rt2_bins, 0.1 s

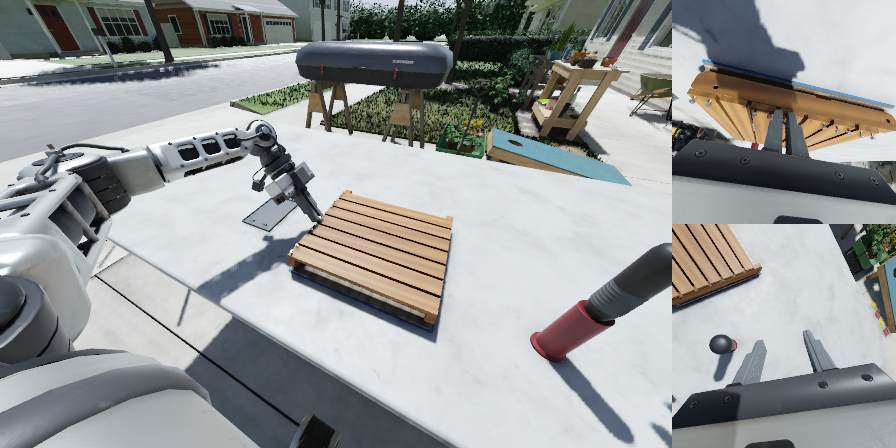R 490 -245 301, 56 26 -79, 82 -31 48, 52. L 478 289 68, 2 -62 -79, 100 3 0, 6. Base. Head 28 40. Camera 115 40 409, 68 36 -64, 47 -88 0

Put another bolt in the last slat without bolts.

0 128 128 128 128 128 128 134 128 128 128 128 128 128 208 128 128 128 128 128
